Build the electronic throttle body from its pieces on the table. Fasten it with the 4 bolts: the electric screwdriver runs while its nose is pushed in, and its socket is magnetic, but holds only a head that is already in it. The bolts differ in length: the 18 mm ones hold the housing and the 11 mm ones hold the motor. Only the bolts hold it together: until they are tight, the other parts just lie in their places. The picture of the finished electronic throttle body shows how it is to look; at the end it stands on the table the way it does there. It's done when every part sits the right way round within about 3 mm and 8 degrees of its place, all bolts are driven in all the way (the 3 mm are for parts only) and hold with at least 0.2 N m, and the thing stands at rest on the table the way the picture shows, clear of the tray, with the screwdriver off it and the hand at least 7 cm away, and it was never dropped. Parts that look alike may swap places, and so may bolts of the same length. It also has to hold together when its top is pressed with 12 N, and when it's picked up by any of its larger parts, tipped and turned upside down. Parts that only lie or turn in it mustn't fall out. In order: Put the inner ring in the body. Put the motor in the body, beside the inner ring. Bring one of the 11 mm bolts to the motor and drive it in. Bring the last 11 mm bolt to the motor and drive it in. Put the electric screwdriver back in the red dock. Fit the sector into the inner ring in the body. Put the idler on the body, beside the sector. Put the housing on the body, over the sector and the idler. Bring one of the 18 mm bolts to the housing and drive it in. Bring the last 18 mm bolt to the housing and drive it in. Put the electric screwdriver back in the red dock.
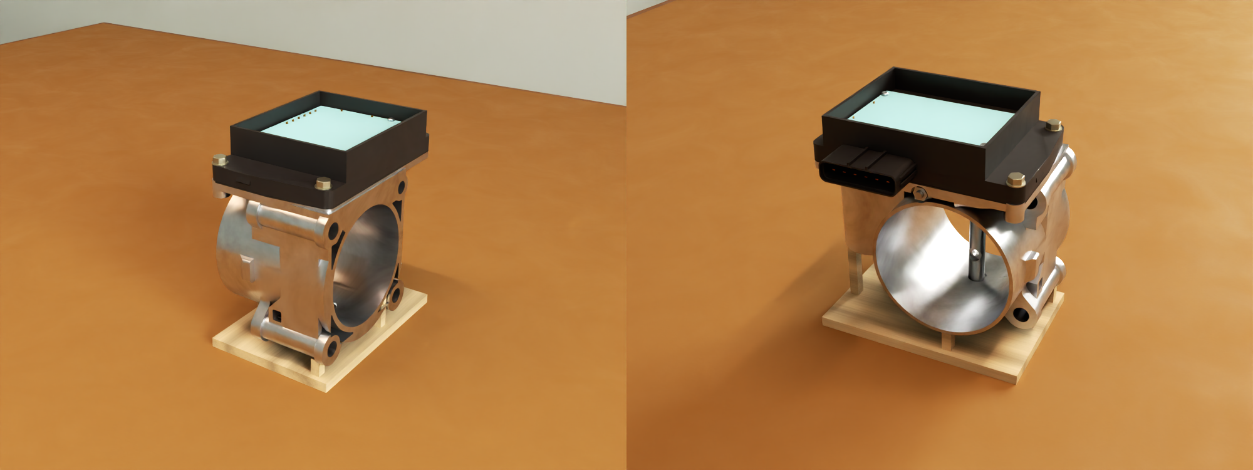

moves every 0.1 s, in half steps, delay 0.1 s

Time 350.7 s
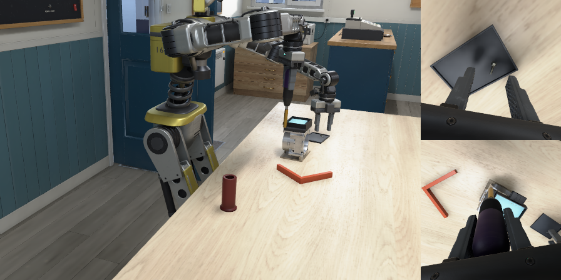C519 R571582625500600500476500597035e539525560 L622639685499600500598501522044e575566736

R500466500
R500458500
R500462500
R500472500
R500486500
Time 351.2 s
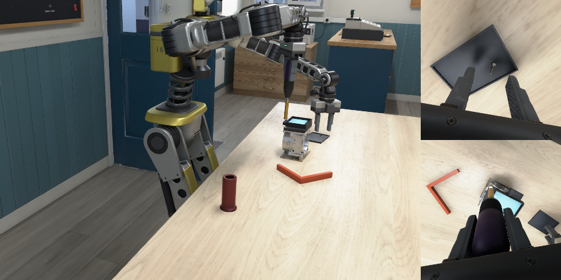C519 R571574625499600500476500597035e538522560 L622639685499600500598501522044e575566736

R500494500
hold
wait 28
L500502500500500500487
L500506506500504500500
L500514508500508500483
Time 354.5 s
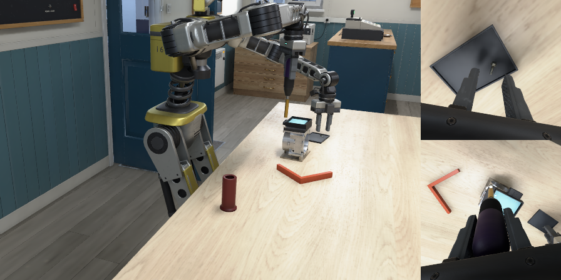C519 R571573625499600500476500597035e538521560 L622640685499600500598501520031e575566736

L499524511500510500500
L499528511500510500500
L500524506
L500518503
hold
